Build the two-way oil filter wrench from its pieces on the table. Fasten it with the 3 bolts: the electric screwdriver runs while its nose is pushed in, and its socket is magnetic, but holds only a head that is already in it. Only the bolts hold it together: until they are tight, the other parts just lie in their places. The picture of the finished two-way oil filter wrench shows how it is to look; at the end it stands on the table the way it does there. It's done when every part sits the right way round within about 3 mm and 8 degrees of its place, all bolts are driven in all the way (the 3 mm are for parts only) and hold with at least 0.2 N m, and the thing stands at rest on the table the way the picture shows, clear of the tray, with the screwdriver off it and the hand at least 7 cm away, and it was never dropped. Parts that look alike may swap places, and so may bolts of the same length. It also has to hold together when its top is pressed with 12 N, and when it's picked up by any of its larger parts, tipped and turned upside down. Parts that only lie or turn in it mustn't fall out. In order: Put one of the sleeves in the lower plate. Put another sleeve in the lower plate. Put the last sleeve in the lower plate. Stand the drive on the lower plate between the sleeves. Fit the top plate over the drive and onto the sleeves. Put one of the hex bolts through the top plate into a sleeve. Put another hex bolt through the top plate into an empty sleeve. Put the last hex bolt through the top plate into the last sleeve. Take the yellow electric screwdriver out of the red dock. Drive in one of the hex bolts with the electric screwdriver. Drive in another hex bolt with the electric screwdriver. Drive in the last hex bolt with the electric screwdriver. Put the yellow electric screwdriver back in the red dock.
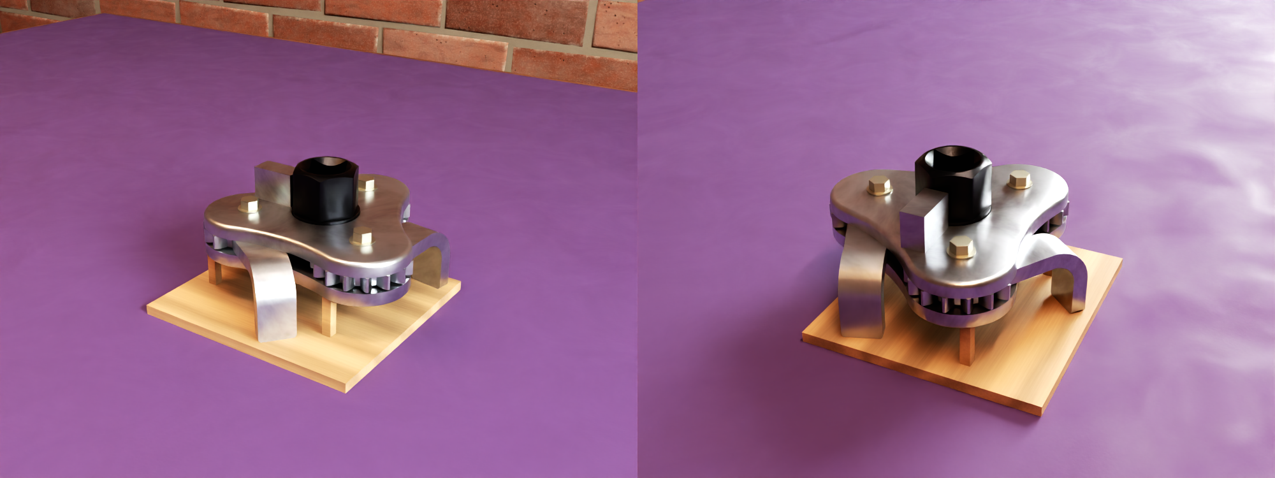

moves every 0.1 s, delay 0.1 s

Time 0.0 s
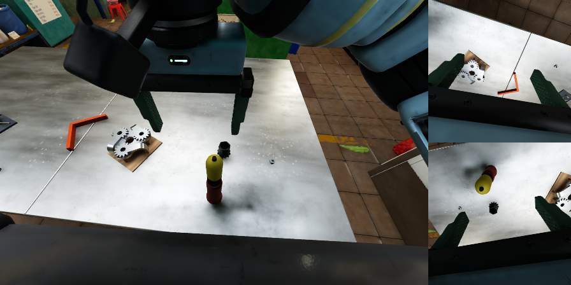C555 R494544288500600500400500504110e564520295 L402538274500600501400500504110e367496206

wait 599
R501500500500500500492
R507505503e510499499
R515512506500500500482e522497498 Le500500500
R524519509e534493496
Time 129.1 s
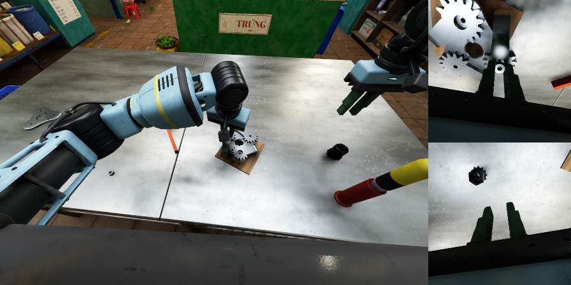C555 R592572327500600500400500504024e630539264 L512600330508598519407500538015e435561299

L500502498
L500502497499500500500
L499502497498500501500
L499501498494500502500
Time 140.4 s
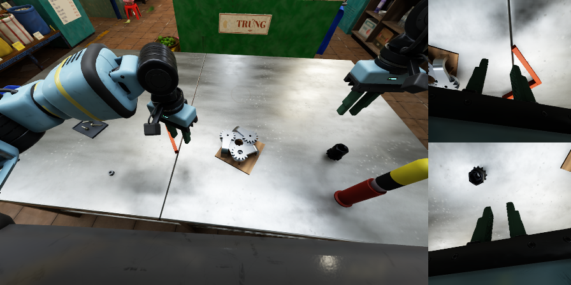C555 R592572327500600500400500504024e630539264 L473591317501600502411500545037e400549292

L450505484500503500500e455497469
L451506485500503501500
L452508485499503501500
L451509484499503500505
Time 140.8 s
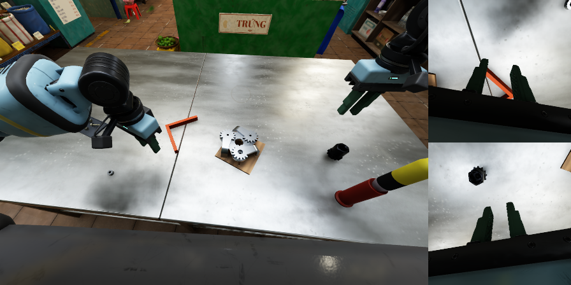C555 R592571327500600500400500504024e630539264 L449592309501600502413500550037e376548275

L451512484500503500500
L452514484
L456514485
L460513487e480490460
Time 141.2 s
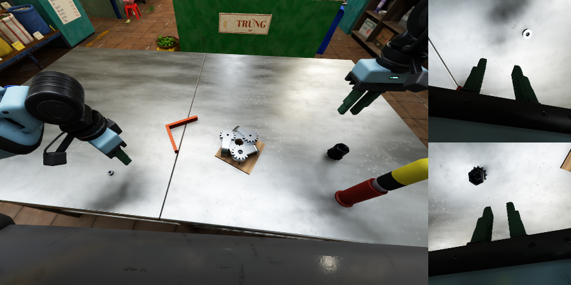C555 R592571327500600500400500504024e630539264 L428598302501600502415500553042e363547255

L470514490
L481515494500501500500
L491510497499501500503
L497503499
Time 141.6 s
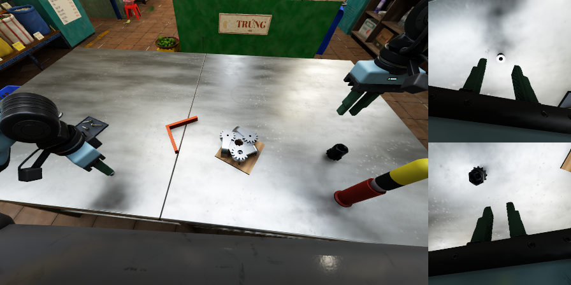C555 R592572327500600500400500504024e630539264 L416605298501600501416500554044e359545245

L500500500500500501494
L500500500
hold
hold
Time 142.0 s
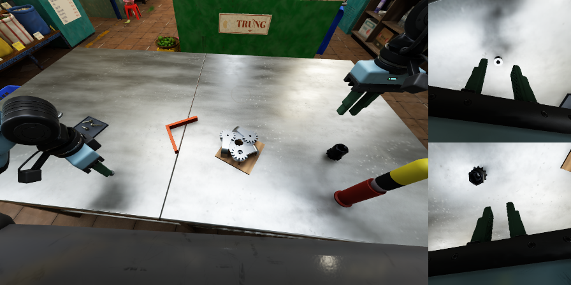C555 R592572327500600500400500504024e630539264 L416605298500600501416499554039e359545246

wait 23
L500500500500500500496
L500503500
L501509501500499500492
L502512501
L502512501
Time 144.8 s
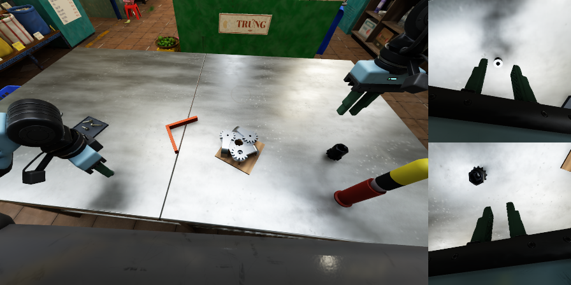C555 R592572327500600500400500504024e630539264 L416608298500600501415499553031e359546246

L502512501500500500495
L501511501
L501507501500500500496
L501503500500500500492
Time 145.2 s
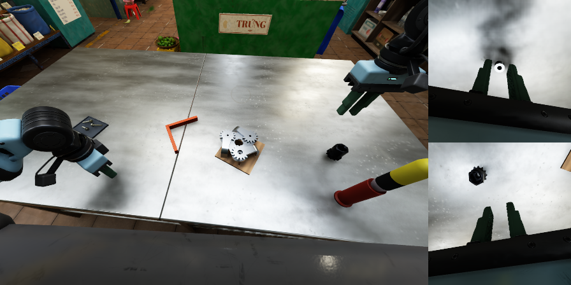C555 R592572327500600500400500504024e630539264 L417612299500600501415500553022e360548247

L500501500500500500492
L500500500500500500492
hold
hold
L500500500501500500494
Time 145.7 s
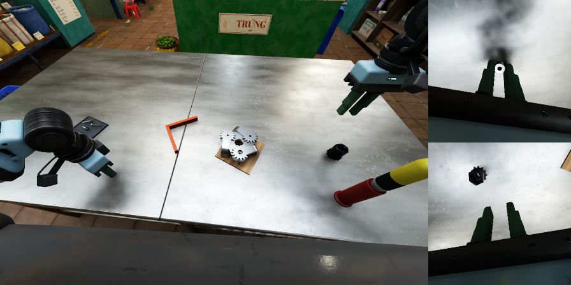C555 R592572327500600500400500504024e630539264 L417612299500600501415500553016e360548247

hold
hold
hold
hold
Le501515496
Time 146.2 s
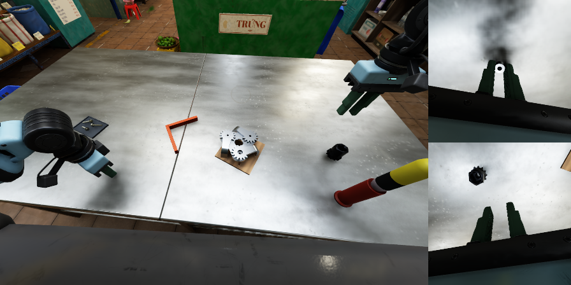C555 R592572327500600500400500504024e630539264 L417612299500600501415499553016e360548247

hold
hold
L500500501500500500500
hold
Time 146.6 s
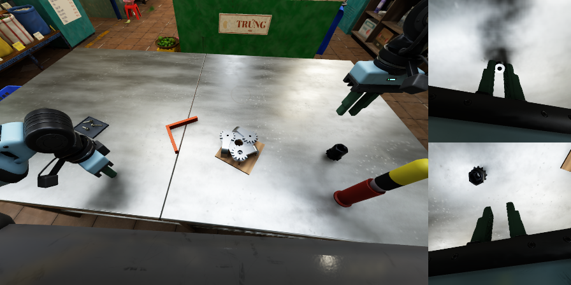C555 R592572327500600500400500504024e630539264 L417613299500600501415499553016e360552246

L500500500
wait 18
L500499500
L502492500
L505483501
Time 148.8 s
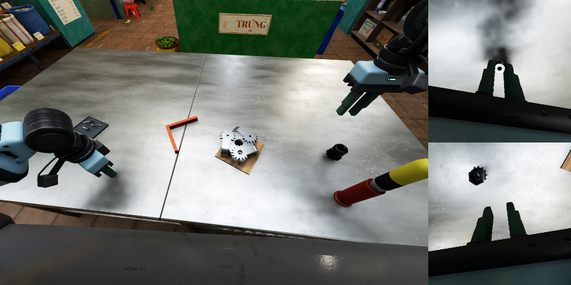C555 R592572327500600500400500504024e630539264 L417611299500600501415499553016e360552246

L516480502501500499500
L530482503
L541484505502500499500
L545485506502500498500
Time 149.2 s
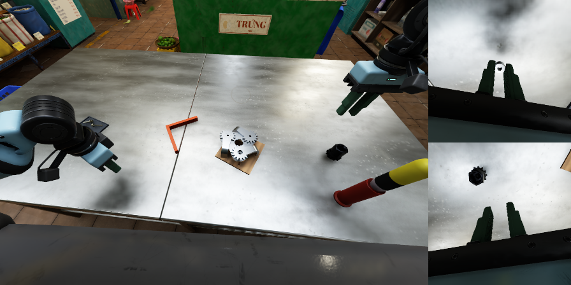C555 R592572327500600500400500504024e630539264 L429603300501600503415499553016e364555255

L547485506502500498500e525509538
L547485506502500498500
L548486507503500498500
L548488507503500498500
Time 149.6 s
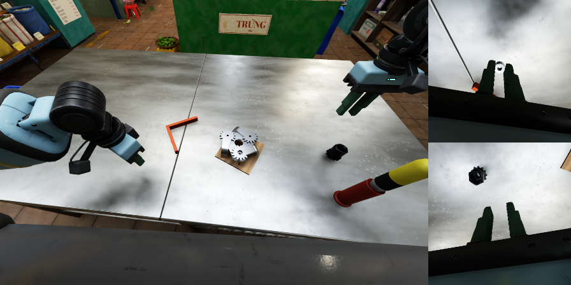C555 R592573327500600500400500504024e630539264 L449597303504600507415500553016e377559272

L549489507502500498500e537501536
L549490507502500498500e537491535
L549493506503500498500
L549495506503501498500
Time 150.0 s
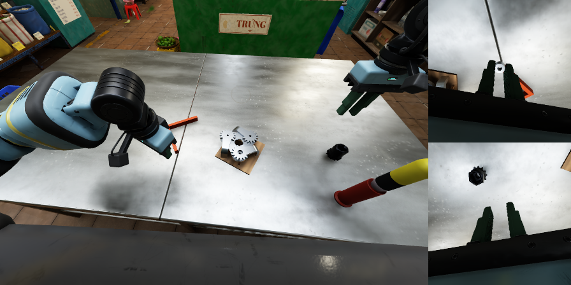C555 R592572327500600500400500504024e630539264 L471592306507599510415500553016e393557287

L549496506503501498500
L549497506503500498500
L549500505502500498500e543498516
L548502506502500498500
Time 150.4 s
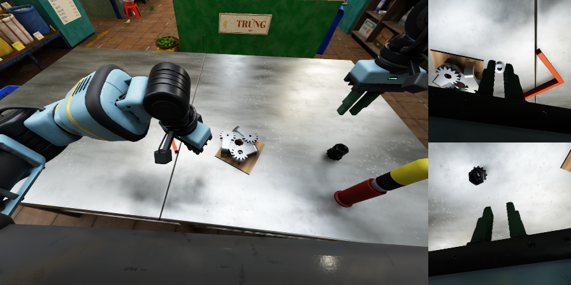C555 R592572327500600500400500504024e630539264 L492592309509599514415500553016e413558296

L548503506502500498500
L549504506502500498500
L546505505
L541505505
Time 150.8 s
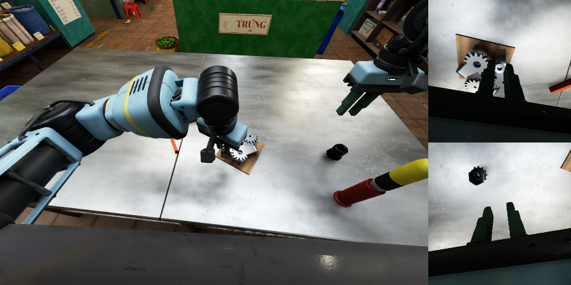C555 R592573327500600500400500504024e630539264 L513594311511598516415501553016e432558300

L529509504
L516514502
L506511500
L502504500
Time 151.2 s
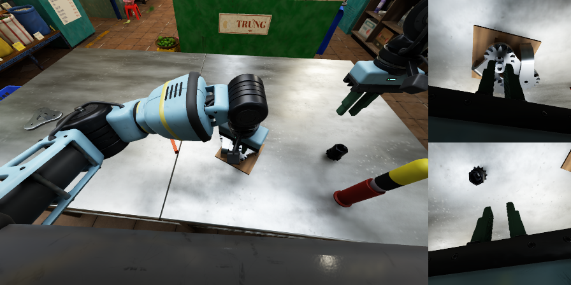C555 R592572327500600500400500504024e630539264 L522598312511598516415501553016e440560299

hold
hold
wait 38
L500504501501500501500
L501508502
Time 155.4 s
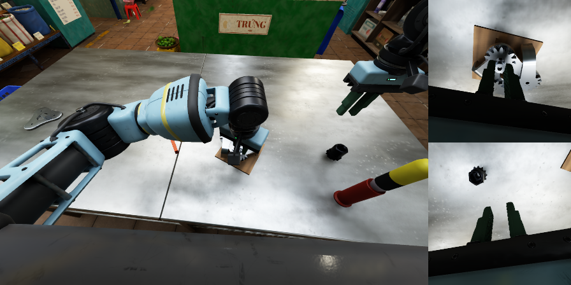C555 R592572327500600500400500504024e630539264 L522598313511598516415501553016e440560299

L501508501
L500505500501500500500
L499503499
L499502499
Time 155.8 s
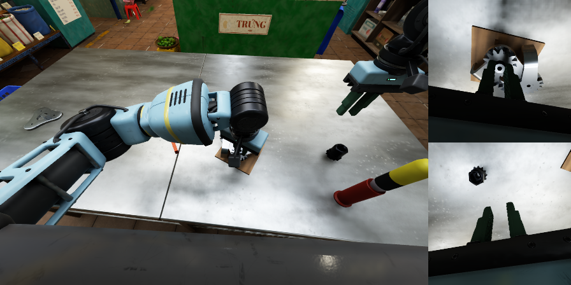C555 R592572327500600500400500504024e630539264 L522601313510598518415499553016e440561299

L499502499499500501500
L499501498498500501500
L499501498495500503500
L499501499491500505500
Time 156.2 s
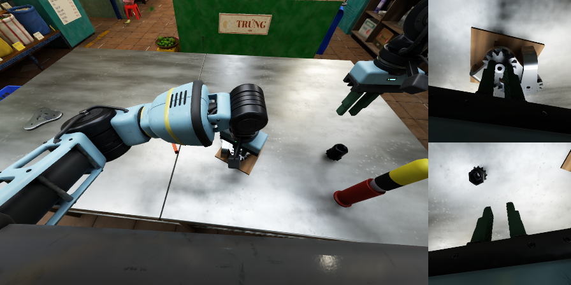C555 R592573327500600500400500504024e630539264 L522602313510598516415499553016e441561299

L499501499490500507500
L499501500490500507500
L500501500
L500501500498500502500
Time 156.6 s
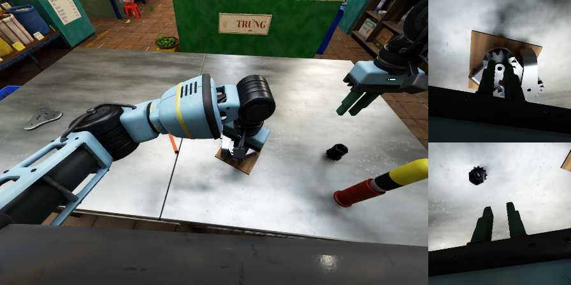C555 R592573327500600500400500504024e630539264 L522602313501600502415499553016e446560299

hold
hold
hold
hold
Le506525492
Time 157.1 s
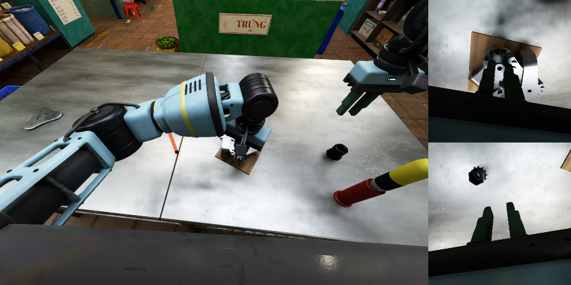C555 R592572327500600500400500504024e630539264 L522602313500600502415499553016e447560299

hold
hold
L500501500
hold
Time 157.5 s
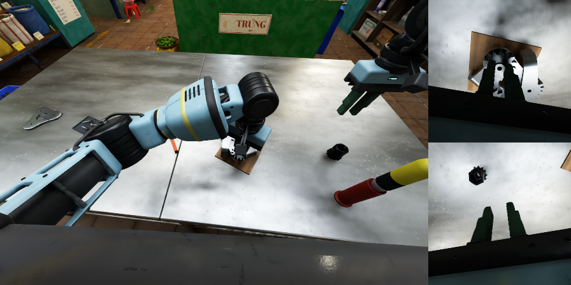C555 R592572327500600500400500504024e630539264 L522602313500600502415499553016e449566297

hold
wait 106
R500501500500500500514 L500501500500500500514
R504506497500503500500 L500501500500500500508
R508514493500507500531
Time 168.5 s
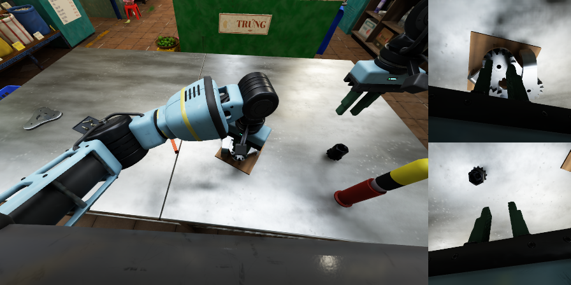C555 R593573326500600500400500506038e631540263 L522602313500600502415499553025e449566297

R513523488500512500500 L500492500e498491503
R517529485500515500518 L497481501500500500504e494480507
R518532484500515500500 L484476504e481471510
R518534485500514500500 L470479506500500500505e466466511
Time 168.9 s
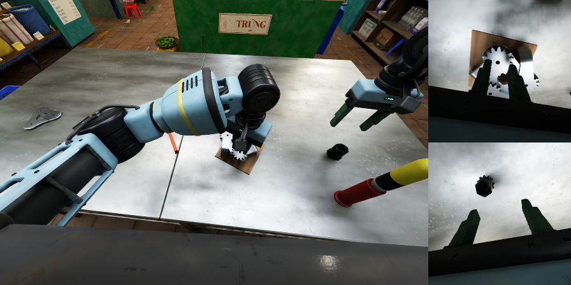C555 R599585321500600500403500525070e636543254 L519595313500600502415499553027e445558299

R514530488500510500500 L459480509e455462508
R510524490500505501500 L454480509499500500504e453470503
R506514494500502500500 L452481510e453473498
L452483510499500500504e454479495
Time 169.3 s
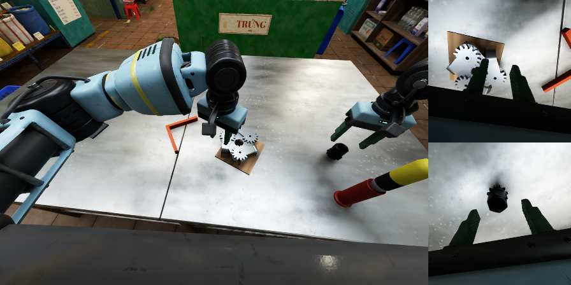C555 R604596316500600500406500535070e639546248 L500588317500600502415499553036e425545301

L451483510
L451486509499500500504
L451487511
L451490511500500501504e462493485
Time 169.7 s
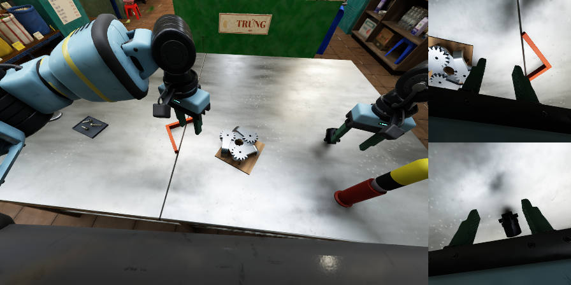C555 R604595316500600500406500535070e639546248 L478580322501600501415500553044e407541296

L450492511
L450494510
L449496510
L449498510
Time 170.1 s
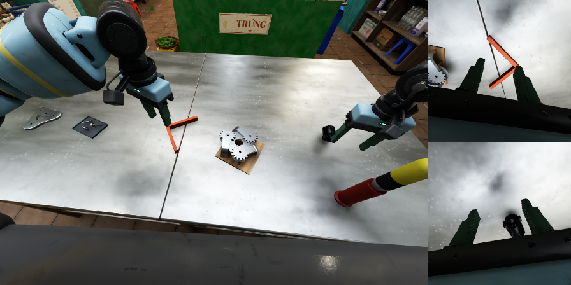C555 R604595316500600500406500535070e639546248 L459578325500600501415499553048e395539290

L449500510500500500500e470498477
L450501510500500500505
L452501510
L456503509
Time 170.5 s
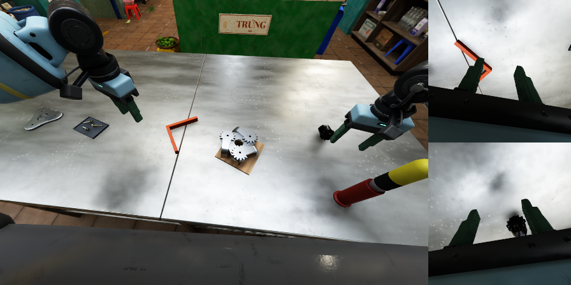C555 R604596316500600500406501535070e639546248 L434579330500600501415499553053e379540278

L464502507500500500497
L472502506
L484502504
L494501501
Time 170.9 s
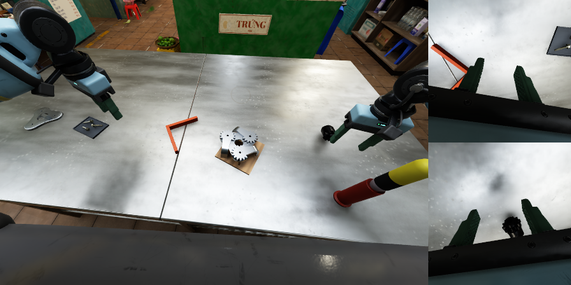C555 R604596316500600500406500535070e639546248 L422579333500600501415500553050e375541274

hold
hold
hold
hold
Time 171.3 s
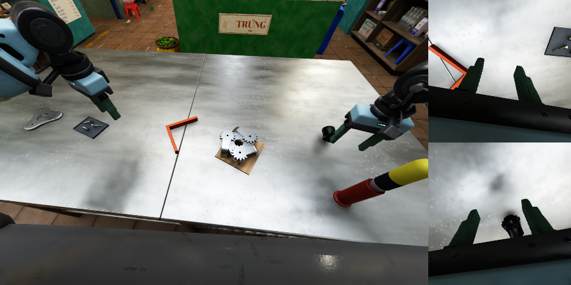C555 R604596316500600500406501535070e639546248 L422579333500600501415499553050e374541273

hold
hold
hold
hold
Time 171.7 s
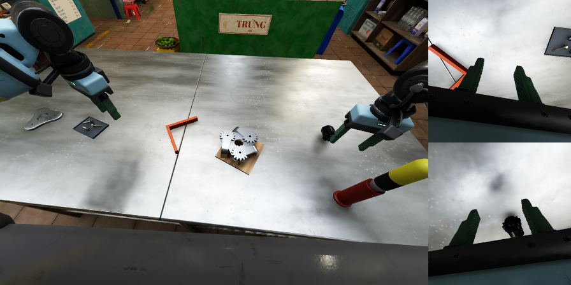C555 R604596316500600500406501535070e639546248 L422579333500600501415499553050e374541273

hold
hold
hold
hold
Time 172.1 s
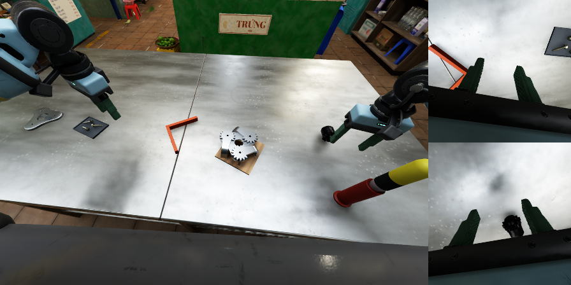C555 R604596316500600500406501535070e639546248 L422579333500600501415499553050e374541273

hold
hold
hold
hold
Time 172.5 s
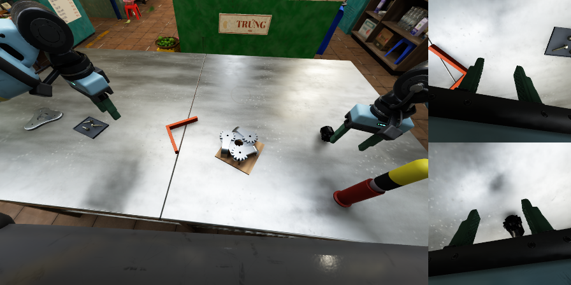C555 R604596316500600500406501535070e639546248 L422579333500600501415499553050e374541273

hold
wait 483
R501500504499499501500
R502499511498497501500
R502499518497494501500
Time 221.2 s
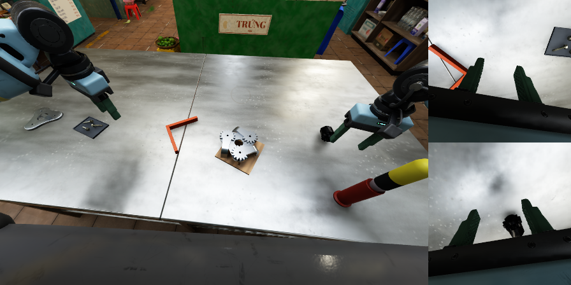C555 R605596319499600498406500533070e638546250 L422579333500600501415499553050e374541273

R503501524495492501500
R504503527494492501500
R504505527495492502500
R503506524496493502500
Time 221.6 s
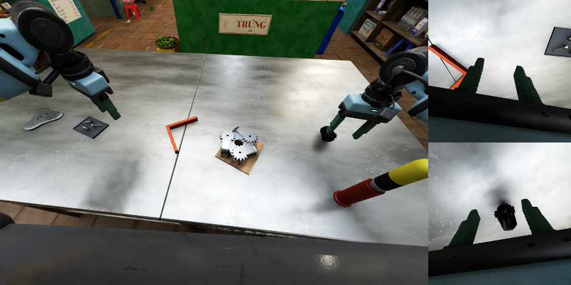C555 R606597329497599490402500522070e631548262 L422579333500600501415499553050e374541273

R502506519
R502505513
R501503506500500499500
R500501502
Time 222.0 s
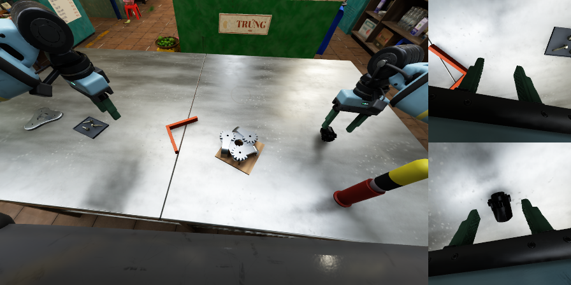C555 R607599335497599488402500519070e627548267 L422579333500600501415499553050e374541273

hold
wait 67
R500500500500500500497
R500505499
R500511498500499501494
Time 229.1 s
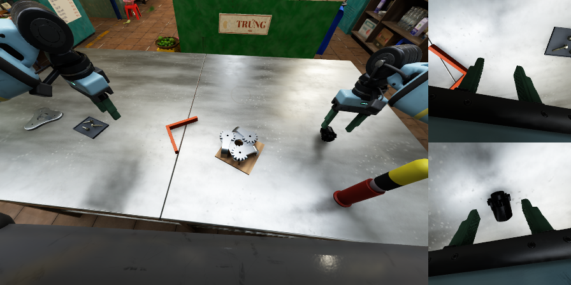C555 R607599335498599488402500519067e627549267 L422579333500600501415499553050e374541273

R500515498499499501500
R500516498499500500496
R500516498
R500515498500500500497
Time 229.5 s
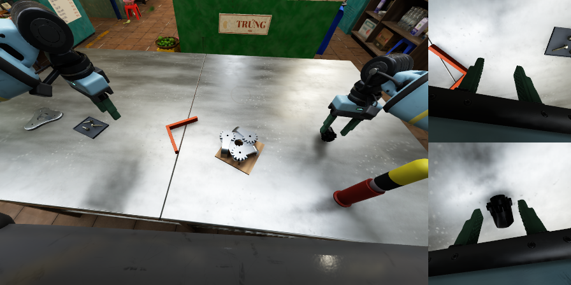C555 R607605335497599487402499518059e627551267 L422579333500600501415499553050e374541273

R500514498
R500513498500500500497
R500509499
R500504499500500500493
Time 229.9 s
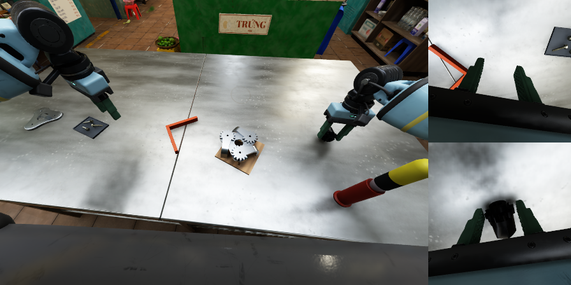C555 R607612334497599487402499518053e627553266 L422579333500600501415499553050e374541273

hold
R500500500500500500493
hold
hold
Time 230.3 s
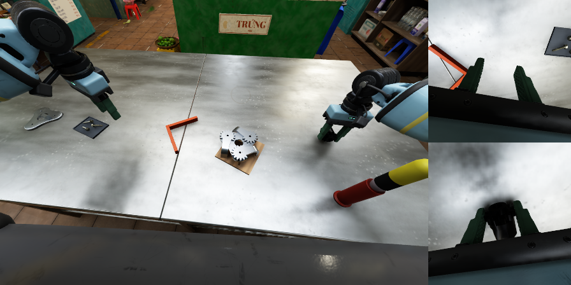C555 R607612334497599487402499518046e627554266 L422579333500600501415499553050e374541273

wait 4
Re499508500
Le500497500
hold
hold
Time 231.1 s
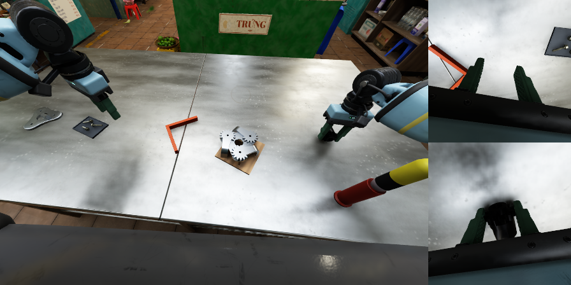C555 R607612334497599486402500518046e626555266 L422579333500600501415499553050e374540273

L500501500
hold
hold
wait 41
R500497500 L503498500500500500504
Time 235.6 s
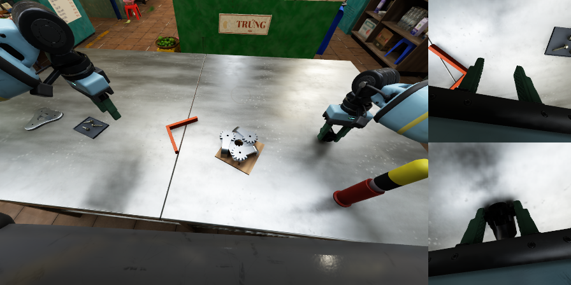C555 R607612334497599487402500518046e626555266 L422580333500600501415499553050e374540273

R500487500 L511491499499500497500
R500475500 L521484498498501494500
R500463500 L530477497497501491500
R498457500500499501500 L537473496497500489500
